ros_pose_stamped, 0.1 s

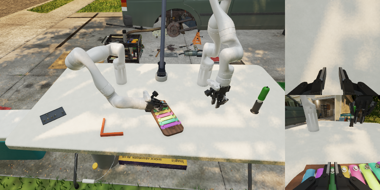R 385 14 49, -38 85 -37, 92 40 -2, 8. L 420 320 111, 0 0 -100, -91 -41 0, 30. Camera 1209 -29 790, -78 -9 -62, -9 100 -3
right_pose: {position: {x: 0.3849, y: 0.0136, z: 0.0487}, orientation: {x: -0.460, y: -0.689, z: -0.300, w: 0.473}}
right_gripper: {position: 0.0079}
left_pose: {position: {x: 0.4202, y: 0.3195, z: 0.1106}, orientation: {x: 0.838, y: -0.545, z: 0.002, w: 0.002}}
left_gripper: {position: 0.0299}

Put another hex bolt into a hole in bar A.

right_pose: {position: {x: 0.3848, y: 0.0136, z: 0.0478}, orientation: {x: -0.462, y: -0.692, z: -0.297, w: 0.468}}
right_gripper: {position: 0.0229}
left_pose: {position: {x: 0.4202, y: 0.3196, z: 0.1106}, orientation: {x: 0.838, y: -0.545, z: 0.002, w: 0.002}}
